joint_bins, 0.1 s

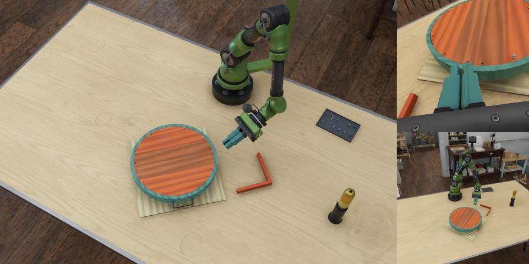R joints -30 24 -18 138 -100 69 -41, 319 -131 115, 24 -88 -42, -97 -26 0, 6. Camera 1132 -463 1468, -54 15 -83, 28 96 -1

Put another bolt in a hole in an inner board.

129 128 127 129 127 127 129 0
